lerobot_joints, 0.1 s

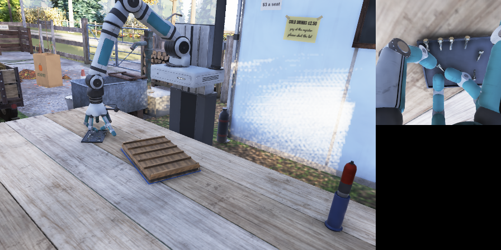R joints 12 49 110 1 22 -1, 522 -93 772, -1 1 -100, 98 -20 -1, 20, tips 0 -18 132, 112 -36 130, 10 15 133, -10 14 133, -110 -36 132. Torso joints 716. Base. Camera 1206 1059 1293, -72 -60 -34, -65 75 5
{"j1.pos": 11.5, "j2.pos": 48.6, "j3.pos": 110.1, "j4.pos": 0.5, "j5.pos": 22.0, "j6.pos": -0.7, "grip.pos": 12, "thumb_x.pos": 0.0, "thumb_y.pos": -17.8, "thumb_z.pos": 132.4, "index_x.pos": 111.7, "index_y.pos": -36.4, "index_z.pos": 130.3, "middle_x.pos": 10.3, "middle_y.pos": 14.5, "middle_z.pos": 132.9, "ring_x.pos": -10.3, "ring_y.pos": 14.3, "ring_z.pos": 133.0, "little_x.pos": -110.3, "little_y.pos": -35.7, "little_z.pos": 131.5, "t1.pos": 715.5, "forward.pos": 0.0, "left.pos": 0.0, "turn_left.pos": 0.0}

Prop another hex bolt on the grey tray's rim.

{"j1.pos": 12.6, "j2.pos": 51.0, "j3.pos": 105.7, "j4.pos": 4.3, "j5.pos": 29.3, "j6.pos": -5.6, "grip.pos": 12, "thumb_x.pos": 0.0, "thumb_y.pos": -17.9, "thumb_z.pos": 132.5, "index_x.pos": 113.7, "index_y.pos": -37.1, "index_z.pos": 128.2, "middle_x.pos": 10.5, "middle_y.pos": 14.7, "middle_z.pos": 133.1, "ring_x.pos": -10.8, "ring_y.pos": 14.8, "ring_z.pos": 133.2, "little_x.pos": -113.7, "little_y.pos": -36.7, "little_z.pos": 128.1, "t1.pos": 715.5, "forward.pos": -0.1, "left.pos": 0.1, "turn_left.pos": 0.0}
